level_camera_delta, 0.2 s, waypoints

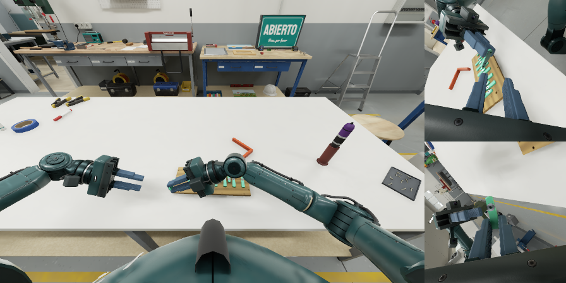R -124 416 250, -90 43 -7, 42 84 -35, 12. L -233 404 255, 92 40 0, -35 80 -49, 24. Base. Head 0 42. Camera 547, 0 67 74, 100 0 0

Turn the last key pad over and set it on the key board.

R494526530512493452488 L469502517500500541500 B500500500
